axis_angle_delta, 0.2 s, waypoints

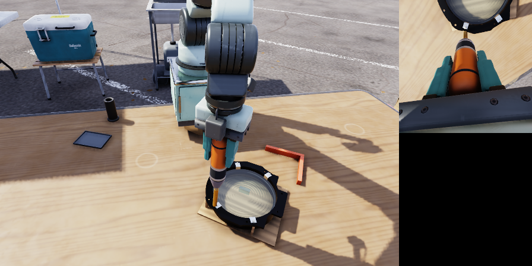R 462 -71 244, 0 0 -100, 60 80 0, 37. Camera 814 -186 591, -77 16 -62, 18 98 2

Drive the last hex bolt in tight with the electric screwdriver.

position: -0.3 0.3 -0.1; gripper: 2.6
